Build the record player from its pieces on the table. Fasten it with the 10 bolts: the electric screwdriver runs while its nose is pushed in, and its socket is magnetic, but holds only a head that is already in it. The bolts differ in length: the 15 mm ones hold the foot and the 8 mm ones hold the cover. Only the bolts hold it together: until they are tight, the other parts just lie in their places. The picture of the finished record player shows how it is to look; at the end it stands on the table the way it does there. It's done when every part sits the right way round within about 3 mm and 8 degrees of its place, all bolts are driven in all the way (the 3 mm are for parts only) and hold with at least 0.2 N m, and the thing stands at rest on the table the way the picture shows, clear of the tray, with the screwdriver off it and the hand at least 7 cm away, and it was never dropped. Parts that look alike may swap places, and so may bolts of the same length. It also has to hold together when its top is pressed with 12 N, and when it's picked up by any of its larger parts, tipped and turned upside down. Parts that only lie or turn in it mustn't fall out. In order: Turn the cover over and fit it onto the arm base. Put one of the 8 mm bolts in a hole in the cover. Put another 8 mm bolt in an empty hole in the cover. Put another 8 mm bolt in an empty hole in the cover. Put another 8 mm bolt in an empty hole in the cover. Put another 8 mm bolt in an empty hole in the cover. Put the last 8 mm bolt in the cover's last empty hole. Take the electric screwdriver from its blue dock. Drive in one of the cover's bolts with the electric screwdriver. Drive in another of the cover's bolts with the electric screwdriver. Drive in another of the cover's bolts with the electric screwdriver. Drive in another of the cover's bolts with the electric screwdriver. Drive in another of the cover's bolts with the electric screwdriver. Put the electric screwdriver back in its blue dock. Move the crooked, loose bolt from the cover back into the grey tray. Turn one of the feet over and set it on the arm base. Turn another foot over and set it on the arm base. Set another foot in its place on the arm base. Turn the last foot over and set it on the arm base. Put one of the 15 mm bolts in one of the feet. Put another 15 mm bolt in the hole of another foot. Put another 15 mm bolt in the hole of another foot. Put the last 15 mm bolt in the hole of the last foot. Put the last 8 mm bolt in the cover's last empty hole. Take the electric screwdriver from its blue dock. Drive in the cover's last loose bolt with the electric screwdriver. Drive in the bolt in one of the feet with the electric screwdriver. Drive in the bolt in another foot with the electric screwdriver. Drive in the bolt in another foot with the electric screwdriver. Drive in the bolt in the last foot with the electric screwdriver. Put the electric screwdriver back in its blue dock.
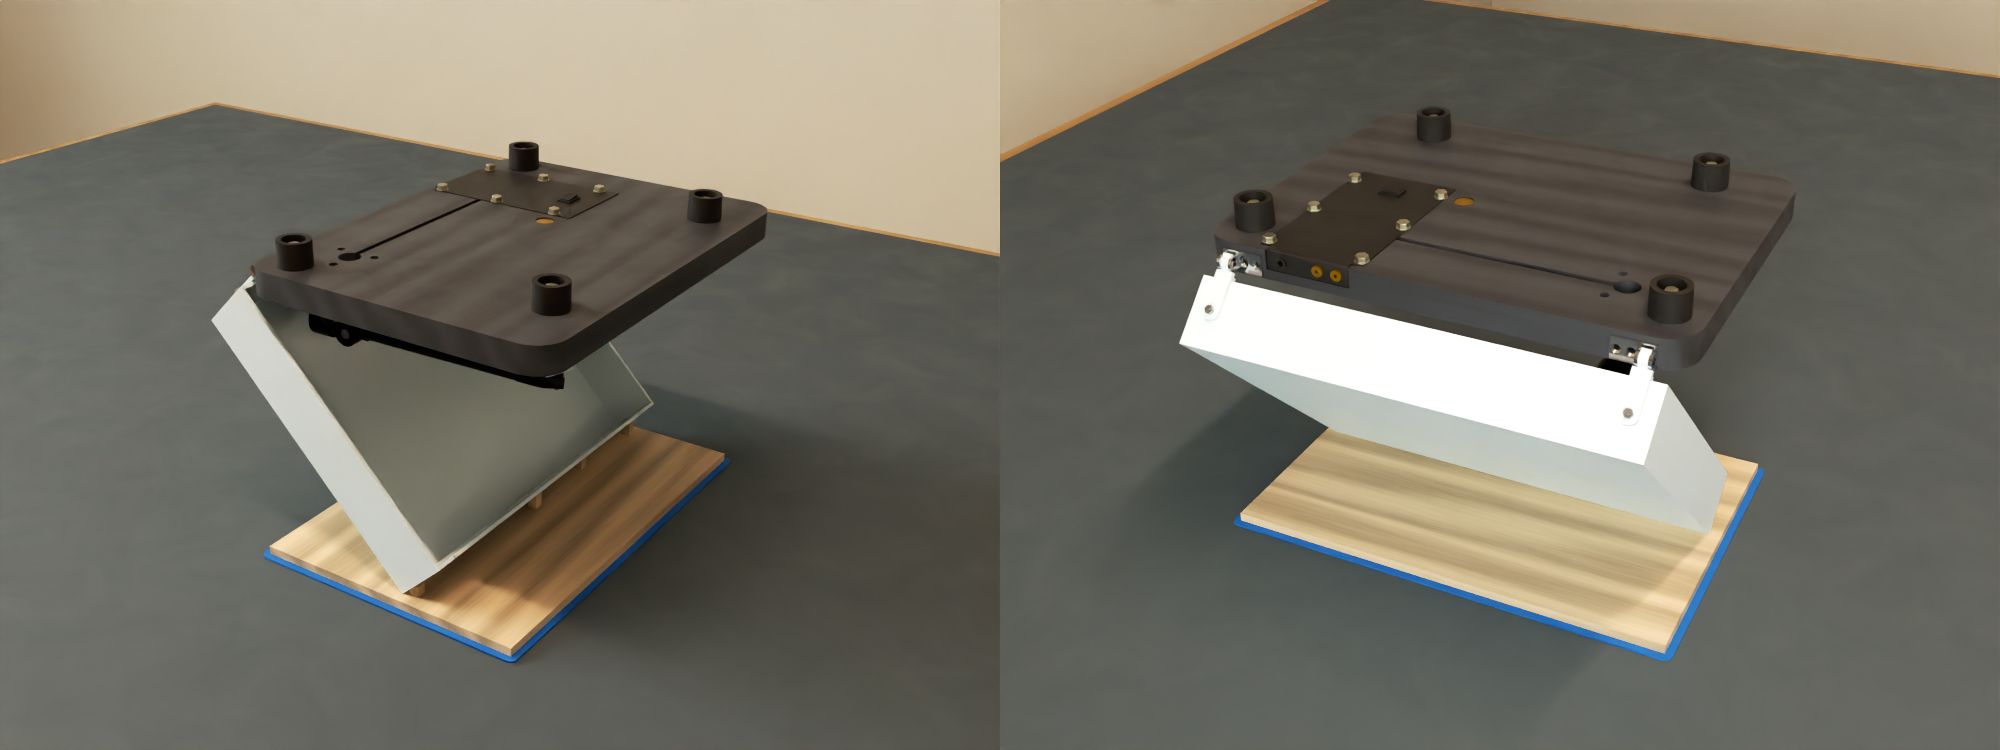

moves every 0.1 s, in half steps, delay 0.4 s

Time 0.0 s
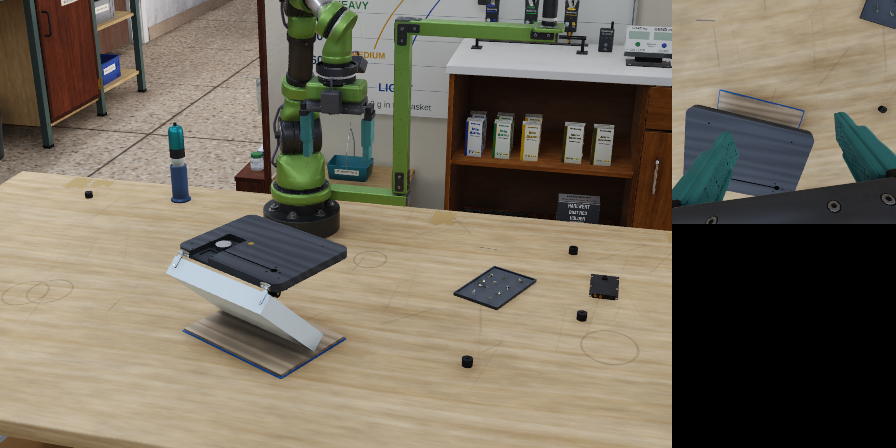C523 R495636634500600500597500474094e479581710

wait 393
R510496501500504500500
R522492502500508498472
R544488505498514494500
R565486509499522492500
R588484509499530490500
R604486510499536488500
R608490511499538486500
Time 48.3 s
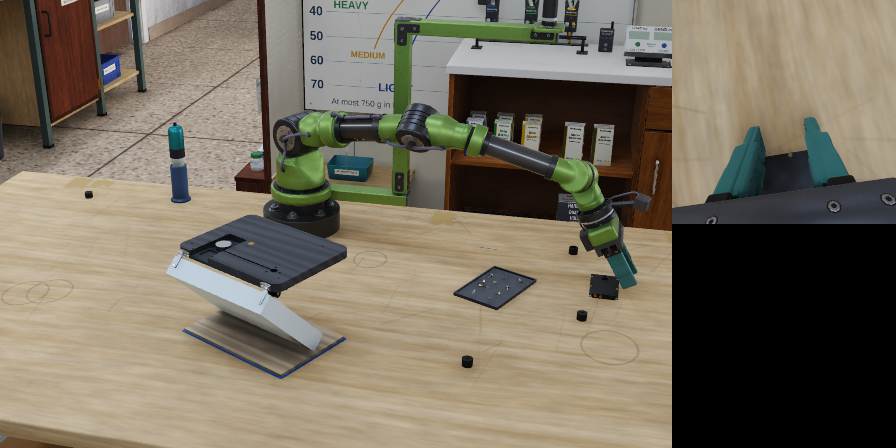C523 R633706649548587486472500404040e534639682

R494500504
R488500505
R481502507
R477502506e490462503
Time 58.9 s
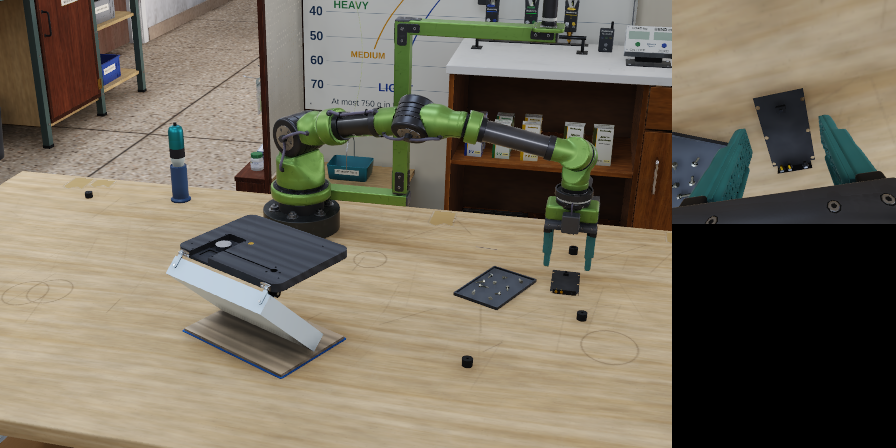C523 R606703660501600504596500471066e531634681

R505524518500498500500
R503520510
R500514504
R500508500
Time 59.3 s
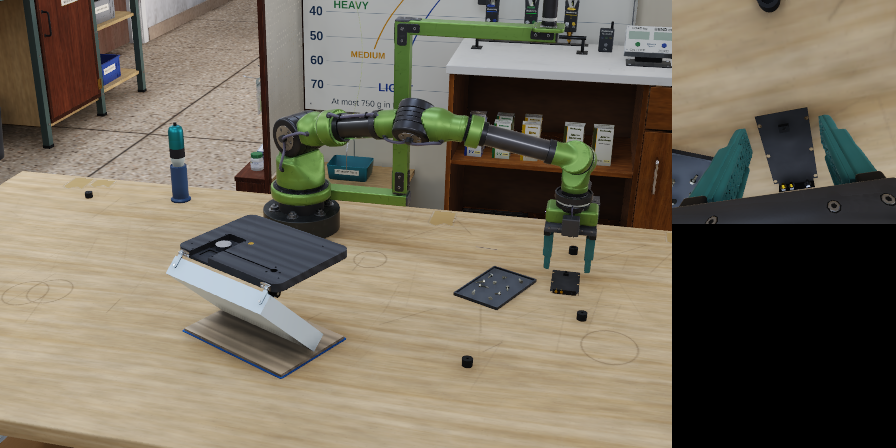C523 R607706665501600503596500473066e532636680

R500506500
hold
R500502500500500500460
R500502500500500500460
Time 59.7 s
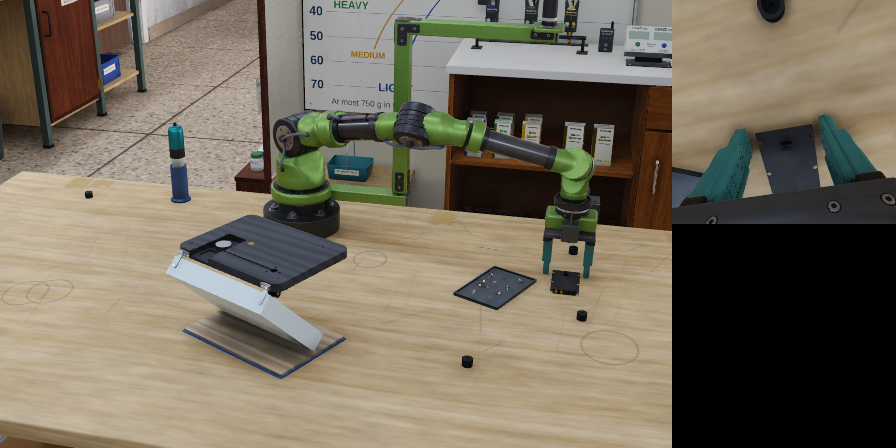C523 R607710667501600503597500474066e532637680

R500502500500500500460
R500502502500500500460
R500502502500500500490
R500502502502500500490
R500502500502500500490
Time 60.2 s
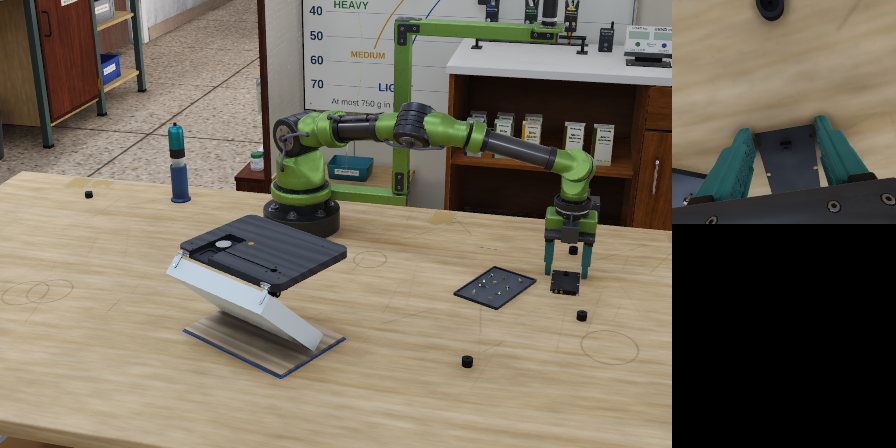C523 R607710667501600503596500474053e532638680

hold
hold
hold
hold
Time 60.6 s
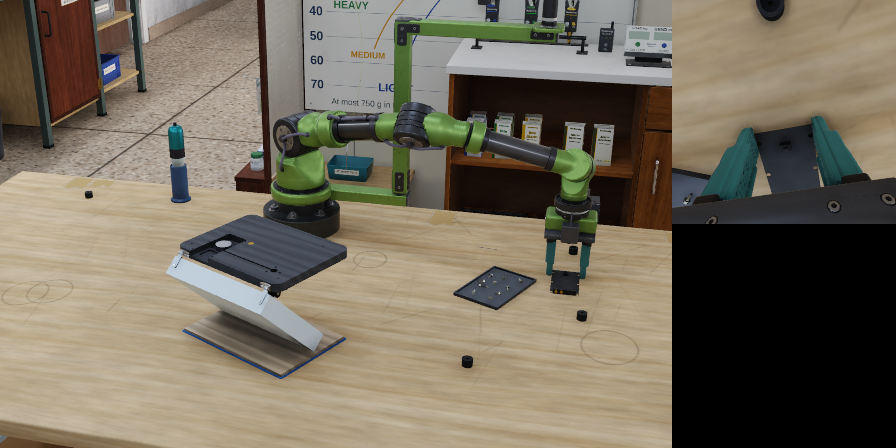C523 R607710667501600503596500474053e532638680

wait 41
R500500500
R500492500
R500480500
R498458496
R495436492
R489416487500502500500
R483404485500504500500
R474402480500506500500
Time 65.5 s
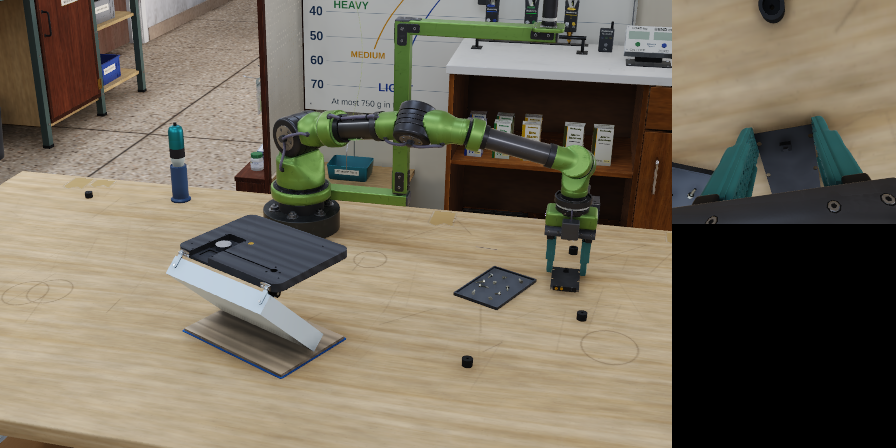C523 R607708667501600504597500474053e532637680

R464406473500506502500
R455414464500508502500e464458493
R447422458498510502500
R435432455498510502500
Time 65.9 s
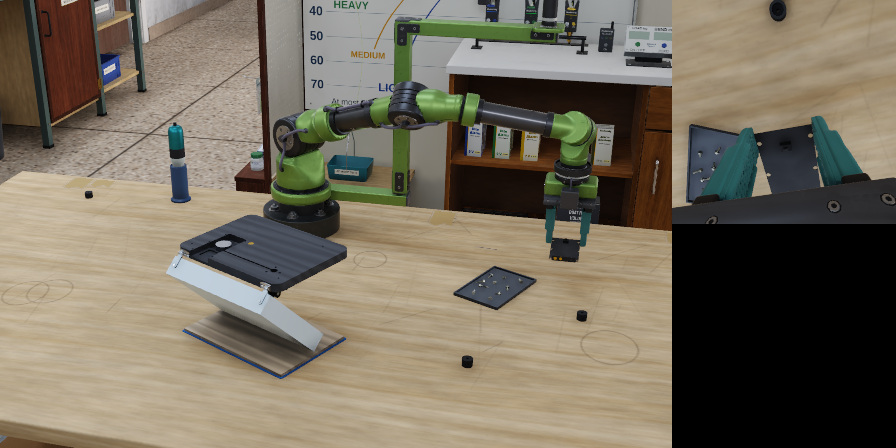C523 R605689664501600504596500472053e529628682

R428440452500510502500
R422450450500510500500
R418458449500510502500
R412466447500510502500e435470487
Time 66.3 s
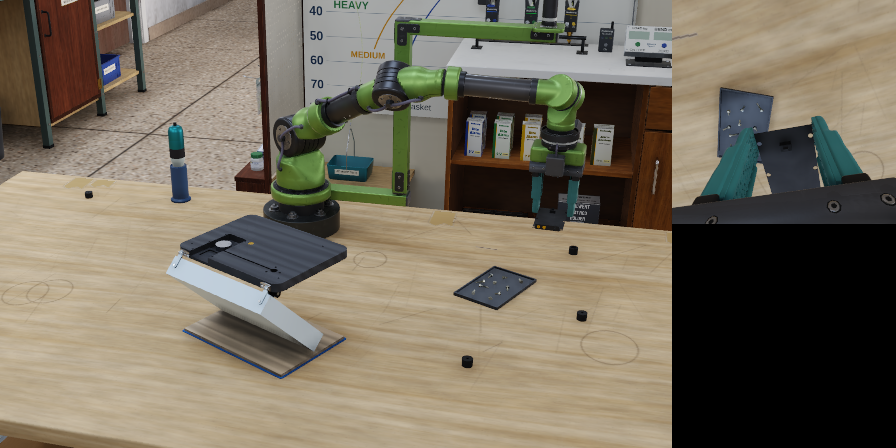C523 R594671656501600503594500466053e522618680

R410474447500510502500
R410482449500510502500
R409486453500510502500
R403490454498510500500
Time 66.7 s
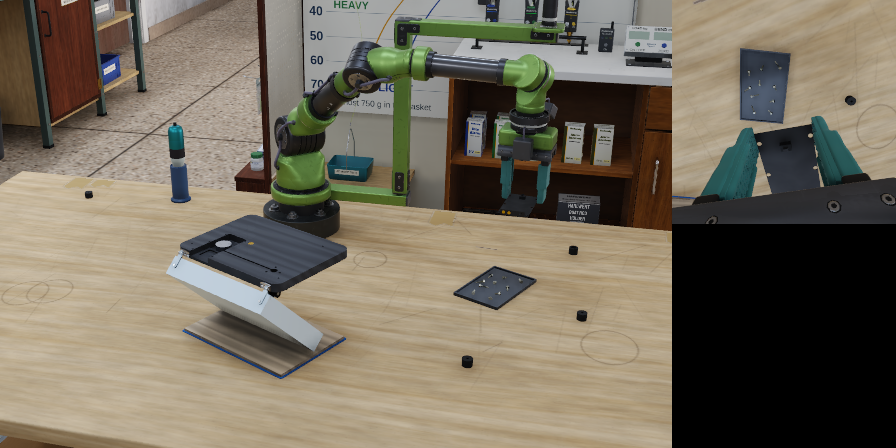C523 R577660645501600502591500459053e508608678

R399492458498510500500
R399496464500510502500e433482507
R400500468500510502500
R398504470500510502500
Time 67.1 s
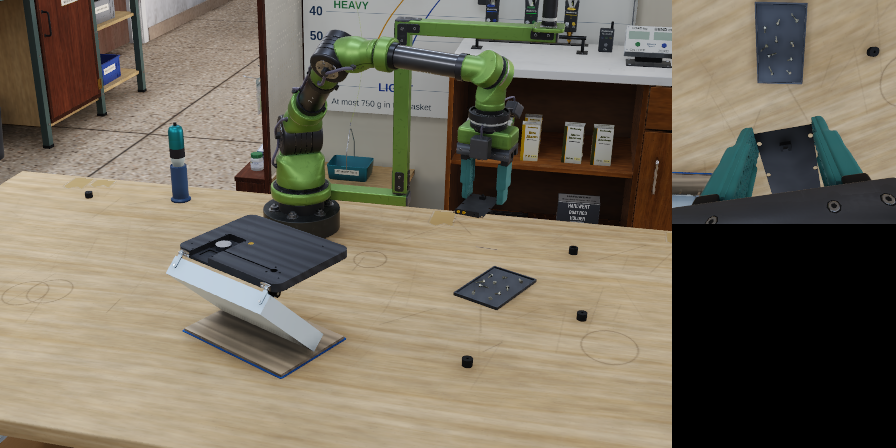C523 R557657634500600502588501452053e494603677

R396506474500508502500
R395510480500508502500
R395514486500510500500
R396520494500510500500e446486528
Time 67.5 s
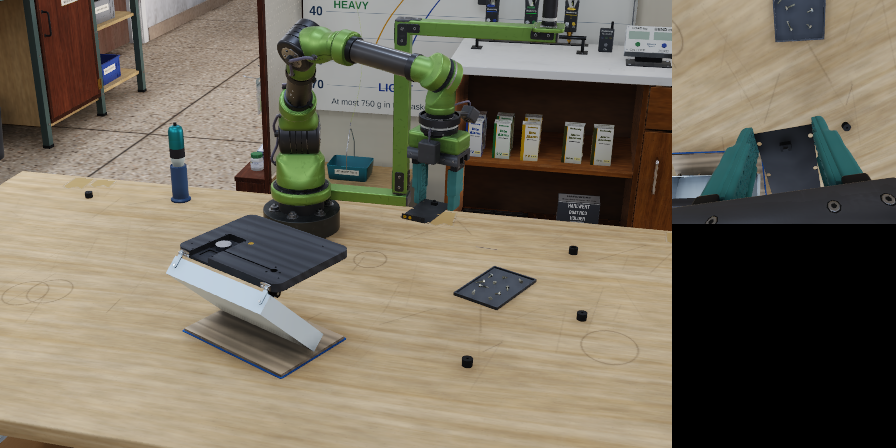C523 R535656626500600501584500446053e480598678

R400524498500510502500
R414526501498508502500
R429526504500506500500
R452520504500504500500
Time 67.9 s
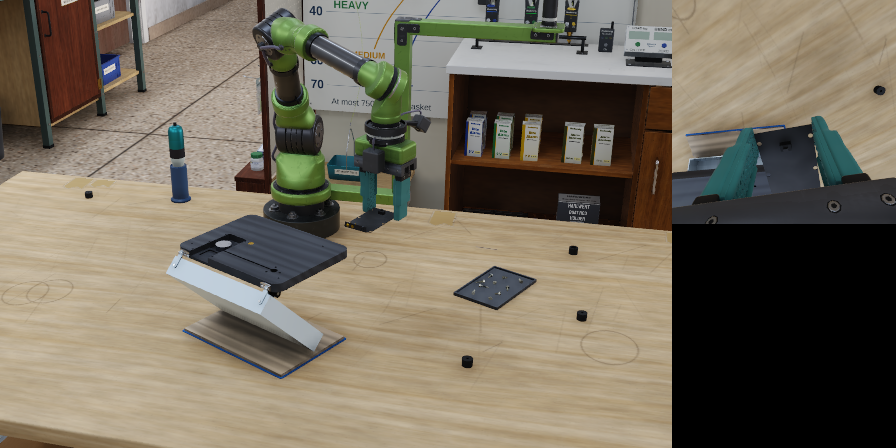C523 R512659622500600501580500440053e468594684

R472514502
R488506501500502502500
R496502500
hold
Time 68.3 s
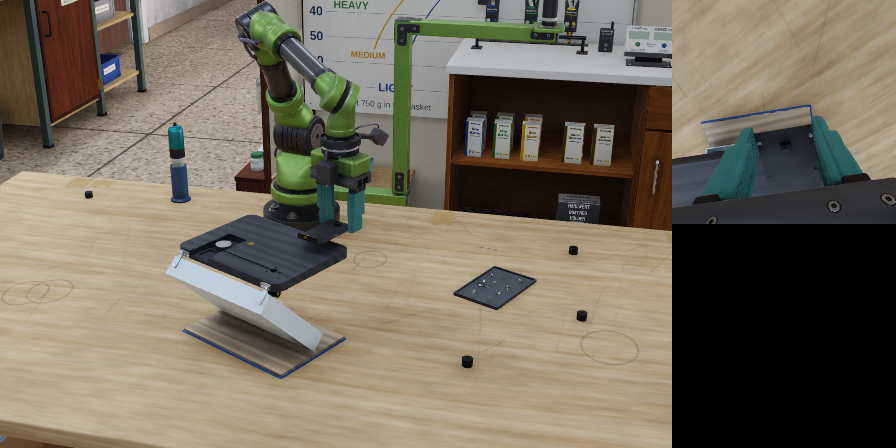C523 R495664623500600500577500436053e459591690

hold
hold
hold
hold
hold
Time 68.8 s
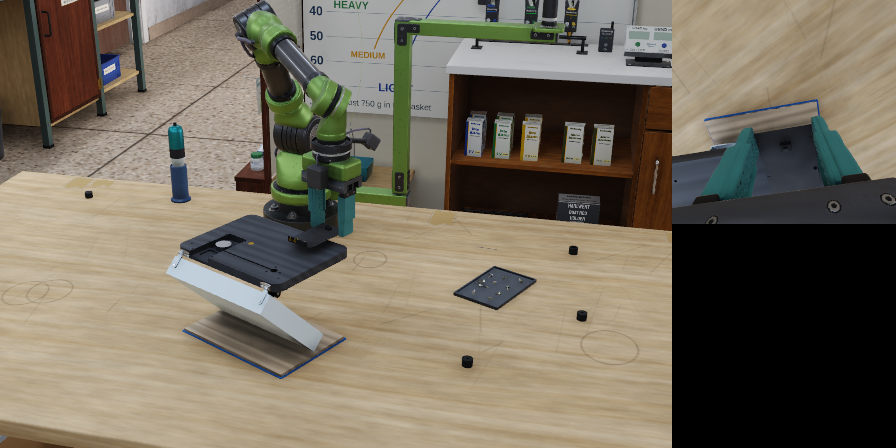C523 R492666623499600500576501435053e458591691

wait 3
R500502500
R500510500
R500518498
R498518498
R498512500500502500500
R498506500
hold
hold
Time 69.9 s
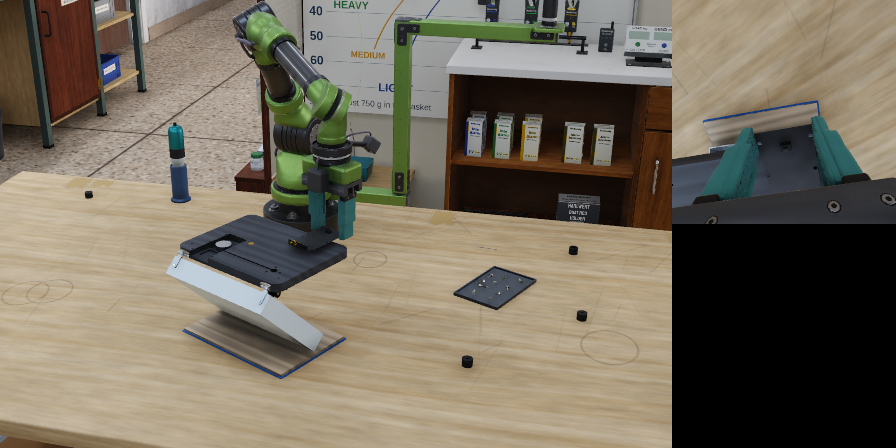C523 R492668623499600500576501435053e458592690

hold
hold
R500504500500500500514
R500504500500500500510
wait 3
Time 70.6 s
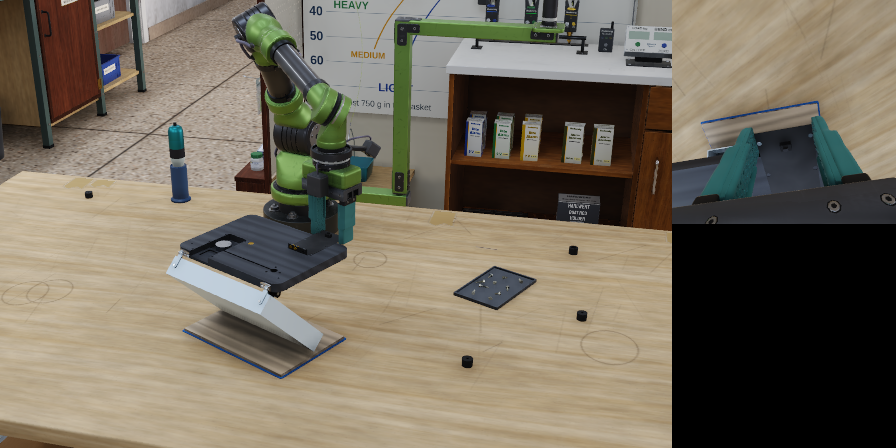C523 R492669623499600500575500434053e458592690

hold
hold
R498498500496500504500
R498498498489500509500
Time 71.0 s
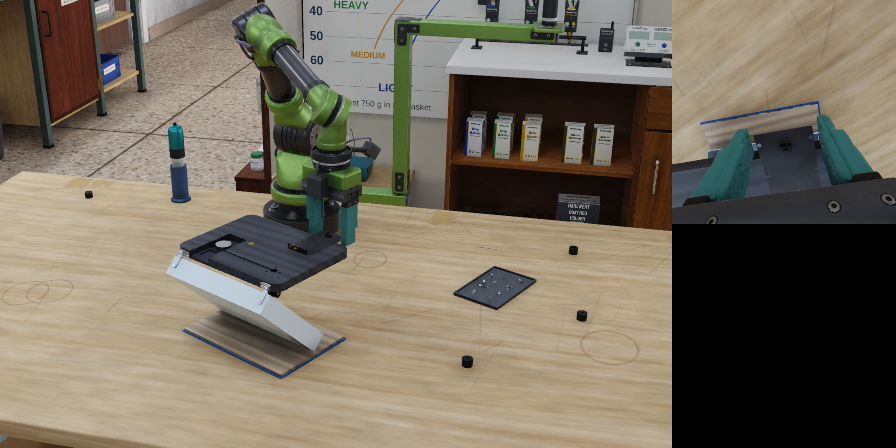C523 R492670623499600500575500434063e458592689

R498498498478498518500e516482523
R498498498468498528500
R498498496459500533500
R498498496455500539500
R496500498455500541500
R498500498453500540500
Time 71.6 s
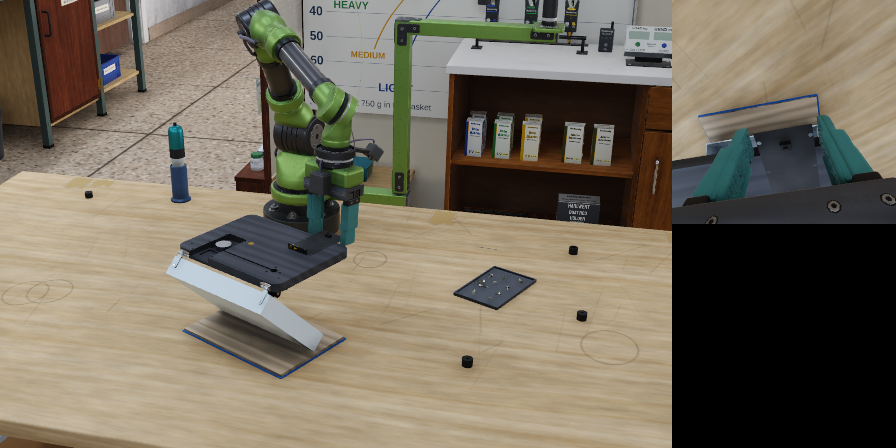C523 R492669622492599491576500435063e460590692

R498498498453500540500
R496496496453500540500
R496496496451500540500
R496496496450500542500
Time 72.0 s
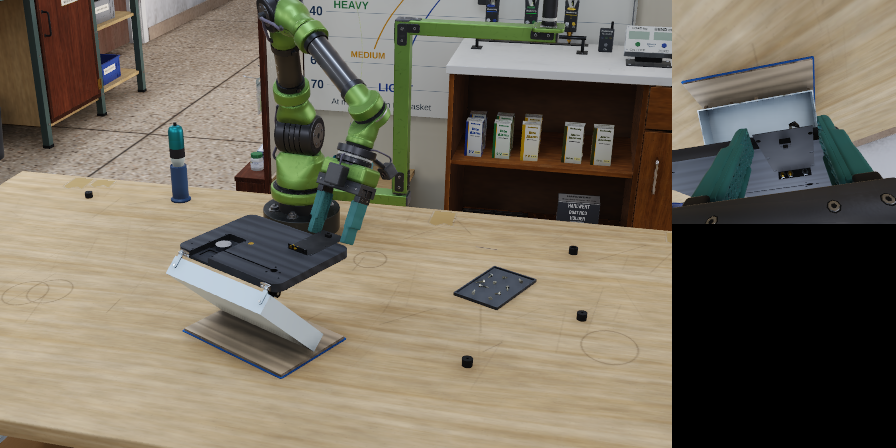C523 R491669622466586461576501435063e470585700

R498496494450500542500
R498498494453500540500
R500498496457500535500
R500498498464498529500
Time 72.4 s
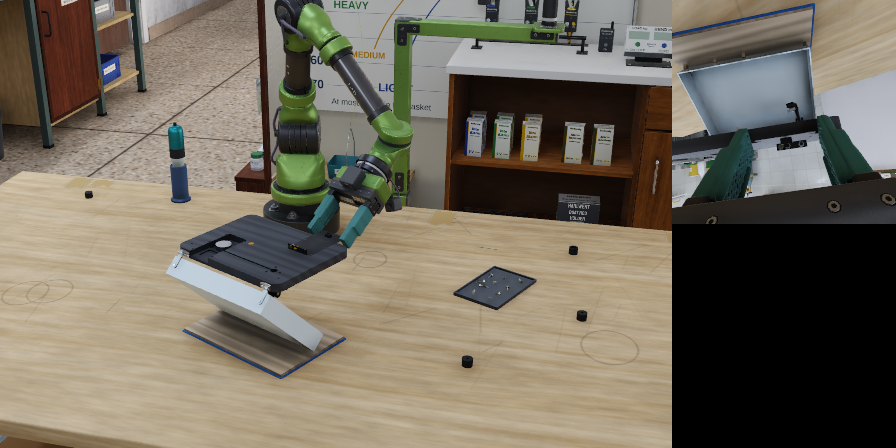C523 R490669621445553436576501435063e479586696

R500500498474500522500
R500500500485500515500
R500500500491500507500
hold
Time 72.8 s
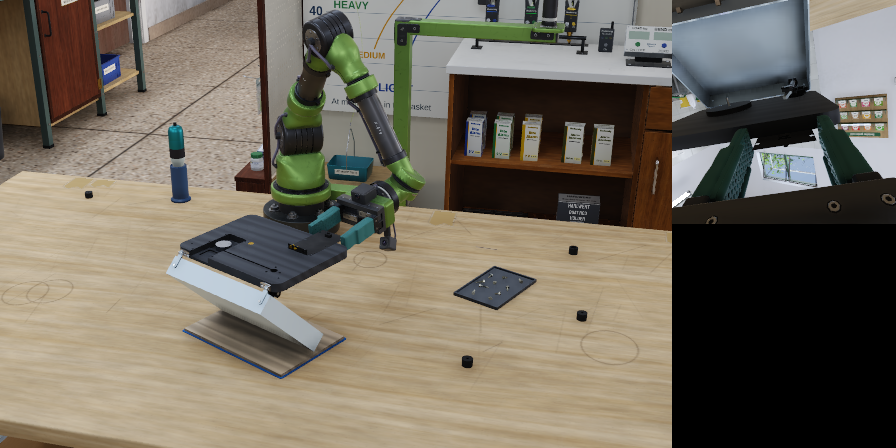C523 R490668620435511425576500435063e493596684

hold
hold
hold
hold
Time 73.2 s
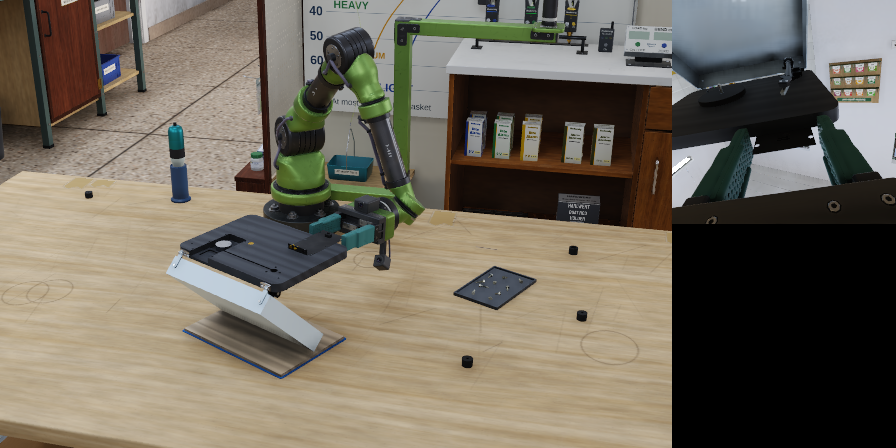C523 R490668620435493424576500435063e501601681

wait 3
R500500500500500500460
R500500500500500500460
R500500500500500500460
R500500500500500500460
R500500500500500500490
R500500500500500500490
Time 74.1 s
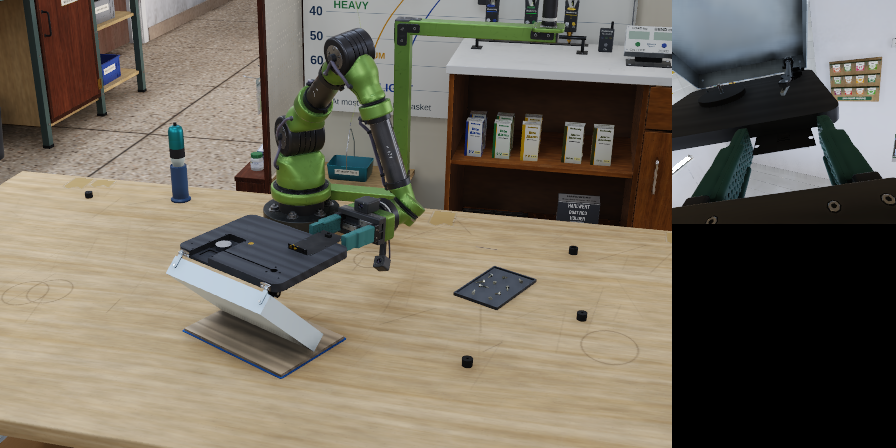C523 R490668620435493424576500435063e501602681

R500498500500500500490
R500494500502500502500
R500488500506500506500
R500480500513502517500
R502476500524504528500e493484515
R502474502537504543500
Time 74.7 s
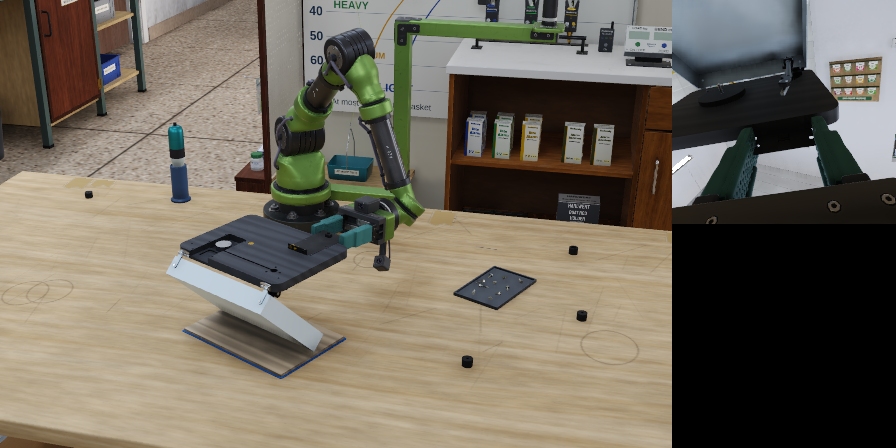C523 R490668620435493424576500435053e501601681

R500474504546506554500
R502480504553506562500
R502484502557506567500
R502488502557506569500
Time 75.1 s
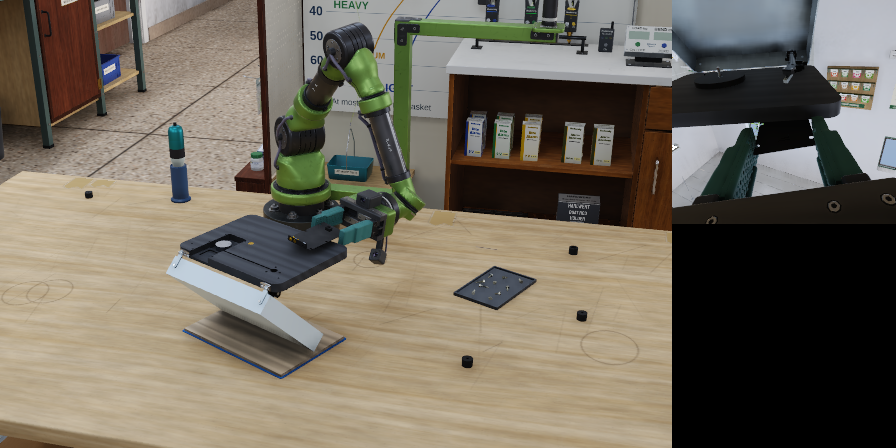C523 R490665620435493424574516435053e500599683

R502492502557508569500
R502496502559508569500
R502496500559508567500
R500498500559506567500
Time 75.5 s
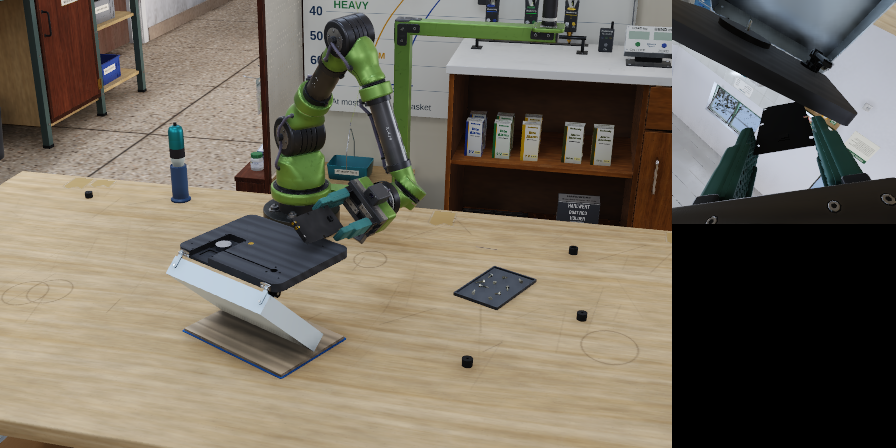C523 R490660621435493424552568449053e501595689

R500500500557506569500e500500500
R500502500557506569500
R500504498559508569500e500504494
R500506498559508569500
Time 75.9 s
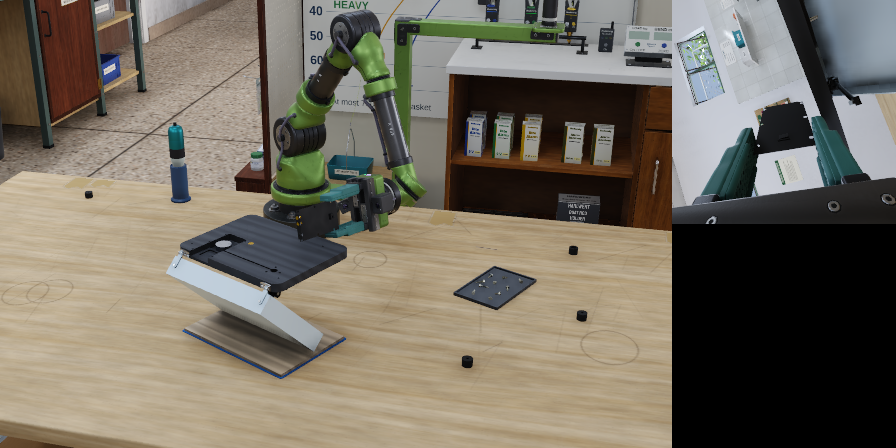C523 R491659621435493424506599485053e504595692

R496510498557506569500e504506494
R498514498559506569500e501508488
R496518498557508567500
R498522498550506558500
